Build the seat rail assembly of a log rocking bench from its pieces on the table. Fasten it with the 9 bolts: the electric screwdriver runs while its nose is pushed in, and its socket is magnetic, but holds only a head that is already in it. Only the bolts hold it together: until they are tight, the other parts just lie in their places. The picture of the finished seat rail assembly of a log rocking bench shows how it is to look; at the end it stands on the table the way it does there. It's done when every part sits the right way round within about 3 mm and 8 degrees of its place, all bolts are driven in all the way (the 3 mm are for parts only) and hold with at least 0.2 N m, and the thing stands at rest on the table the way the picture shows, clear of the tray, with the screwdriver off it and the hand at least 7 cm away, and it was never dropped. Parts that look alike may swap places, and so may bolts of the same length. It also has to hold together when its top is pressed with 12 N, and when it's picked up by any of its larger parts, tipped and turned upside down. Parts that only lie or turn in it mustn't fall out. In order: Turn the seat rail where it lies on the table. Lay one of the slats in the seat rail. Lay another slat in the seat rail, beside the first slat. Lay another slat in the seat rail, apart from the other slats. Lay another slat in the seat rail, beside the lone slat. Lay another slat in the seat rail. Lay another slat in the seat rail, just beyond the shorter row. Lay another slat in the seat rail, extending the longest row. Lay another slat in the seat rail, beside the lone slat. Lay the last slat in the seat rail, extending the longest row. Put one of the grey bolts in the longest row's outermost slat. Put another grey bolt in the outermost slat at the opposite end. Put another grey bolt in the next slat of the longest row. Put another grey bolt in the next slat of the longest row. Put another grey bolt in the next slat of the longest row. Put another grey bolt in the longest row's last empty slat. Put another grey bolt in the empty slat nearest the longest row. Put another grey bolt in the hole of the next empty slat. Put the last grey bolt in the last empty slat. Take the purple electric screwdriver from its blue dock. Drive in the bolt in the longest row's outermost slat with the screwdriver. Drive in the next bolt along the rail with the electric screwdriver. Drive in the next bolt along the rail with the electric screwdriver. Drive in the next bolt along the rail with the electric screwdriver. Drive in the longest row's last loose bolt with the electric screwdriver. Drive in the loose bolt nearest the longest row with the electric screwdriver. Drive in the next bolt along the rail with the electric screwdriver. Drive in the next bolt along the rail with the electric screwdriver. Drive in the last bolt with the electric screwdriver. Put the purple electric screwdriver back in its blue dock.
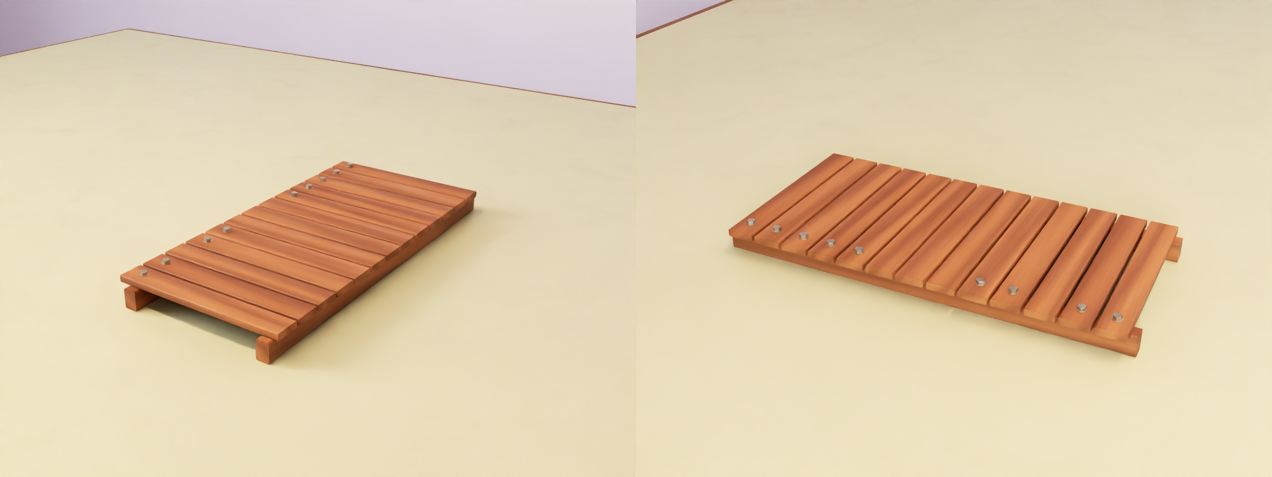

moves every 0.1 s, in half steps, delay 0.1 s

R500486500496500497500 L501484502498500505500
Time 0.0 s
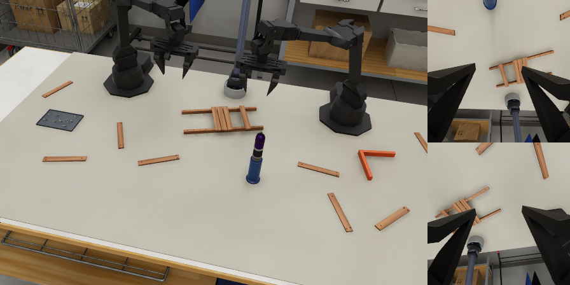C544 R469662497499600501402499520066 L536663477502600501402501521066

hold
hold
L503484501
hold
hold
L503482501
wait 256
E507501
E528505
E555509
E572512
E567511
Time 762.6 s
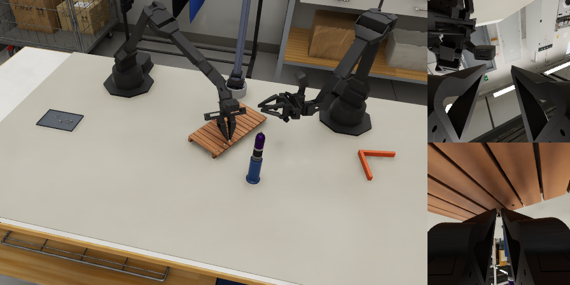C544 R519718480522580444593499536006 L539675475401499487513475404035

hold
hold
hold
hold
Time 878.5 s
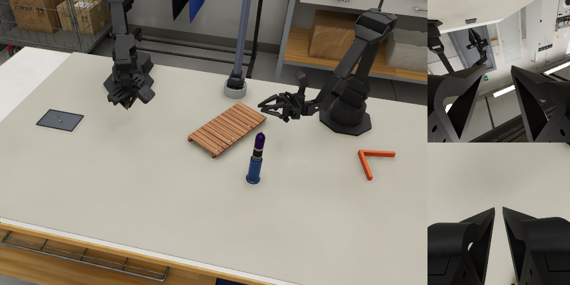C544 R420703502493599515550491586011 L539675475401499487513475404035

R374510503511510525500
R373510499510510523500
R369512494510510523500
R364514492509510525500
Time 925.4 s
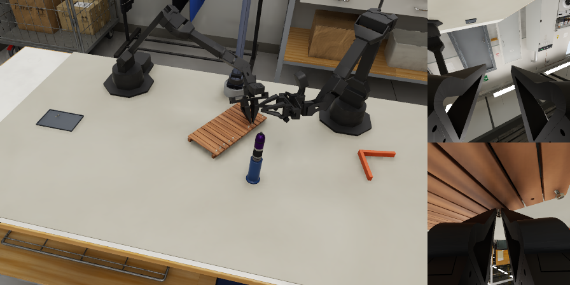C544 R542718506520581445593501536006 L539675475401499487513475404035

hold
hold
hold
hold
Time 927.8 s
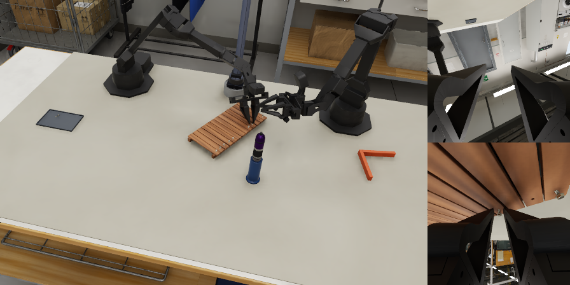C544 R541718506520581445593501536019 L539675475401499487513475404035

R491406495501508488500
R472414497507514487500
R449424497514522484500
R431436495518528484500
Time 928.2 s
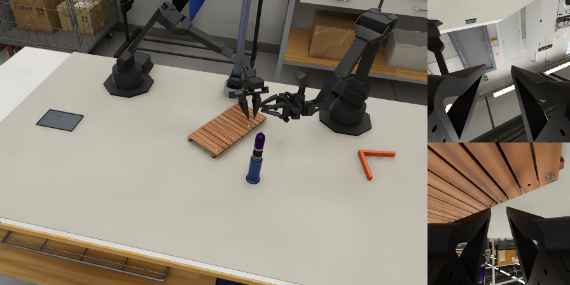C544 R539710506520582447595498532022 L539675475401499487513475404035

R419442492522534482500
R413446491524536479500
R409450493524538477500
R409452495524538477500
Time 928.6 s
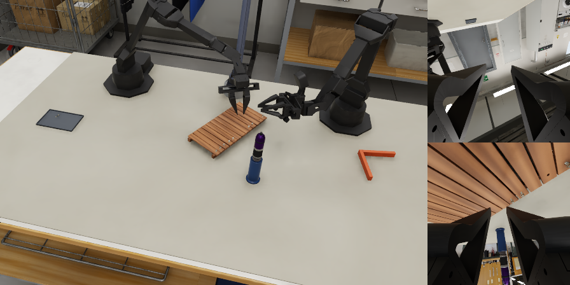C544 R526707506516588455599489513022 L539675475401499487513475404035

R411456499522540476500
R414458503522540476500
R416462503519540474500
R416464501517540474500
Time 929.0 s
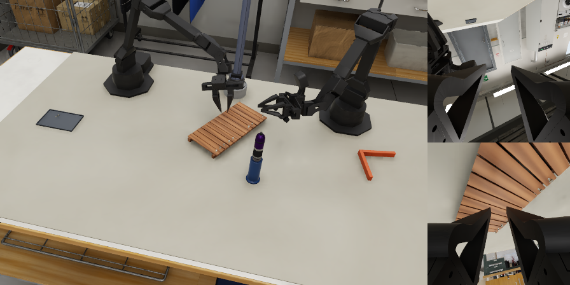C544 R511705506515592464597480489022 L539675475401499487513475404035

R416466501517540474500
R414468501515540474500
R416468501513540472500
R415468499511542473500
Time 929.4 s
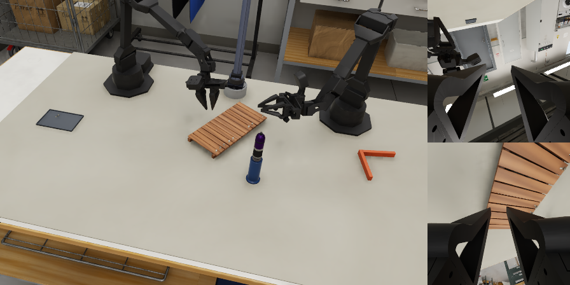C544 R496703507518594471589472465022 L539675475401499487513475404035

R413468499511542473500
R411470499511542473500
R409472497509544473500
R411472497507544473500
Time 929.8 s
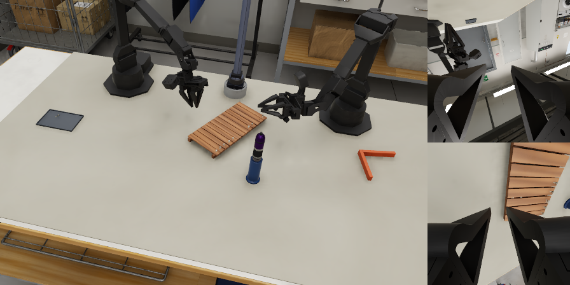C544 R482701507523594474575466443022 L539675475401499487513475404035

R413474499505544473500
R415478499505544473500
R415482499503544474500
R415486497503544474500
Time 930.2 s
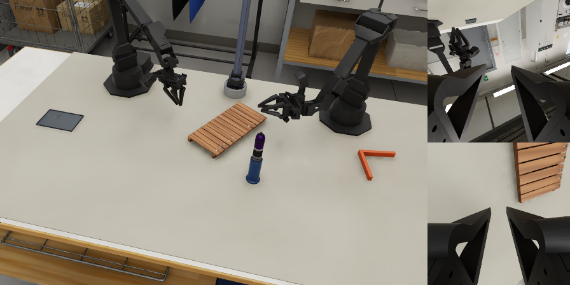C544 R469700507527592472557462427022 L539675475401499487513475404035

R417488497501544476500
R417488497501544476500
R415490499500546476500
R415492499500546476500
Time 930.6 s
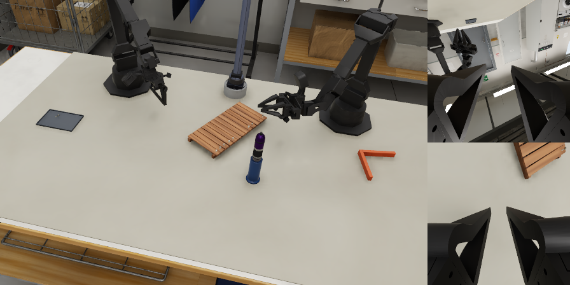C544 R453699507531589468529459414022 L539675475401499487513475404035

R413494497498546478500
R413494497498546478500
R413496499498546480500
R416496501496548480500
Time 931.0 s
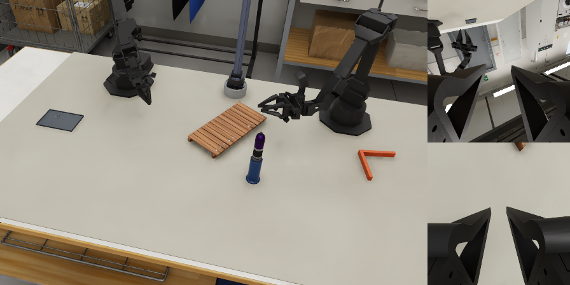C544 R439700508532586461502458409022 L539675475401499487513475404035

R418498503496548480500
R420498504496548480500
R418498504496546480500
R418496504496546482500
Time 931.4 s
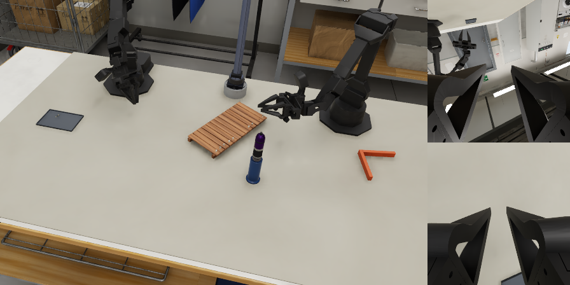C544 R427701508529584454478459412022 L539675475401499487513475404035

R418496503496546482500
R422498502494548483500
R422502502494548484500
R422504504494548484500
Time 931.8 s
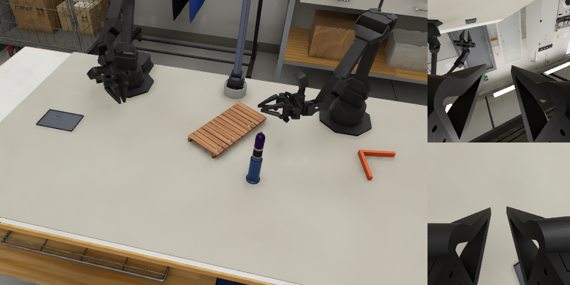C544 R412702509523580445450461423022 L539675475401499487513475404035

R420504502494548484500
R418504503495550486500
R416506505495550486500
R416508505495550486500
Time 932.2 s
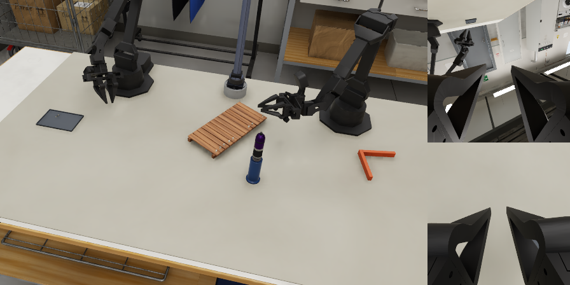C544 R399703510514578438428465440022 L539675475401499487513475404035

R418508506493548487500
R418508506493548487500
R418504503493548489500
R416500501491550489500
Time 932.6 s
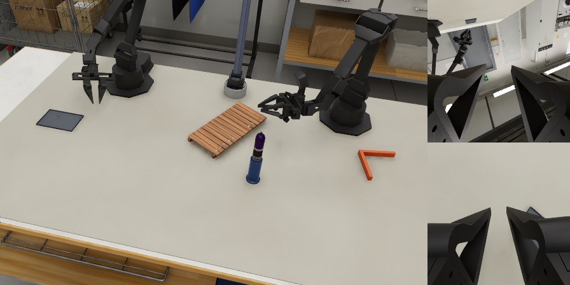C544 R386704511502575434413469462022 L539675475401499487513475404035

R416500503491550489500
R412500503491550489500
R410502503493550491500
R408502504493550491500
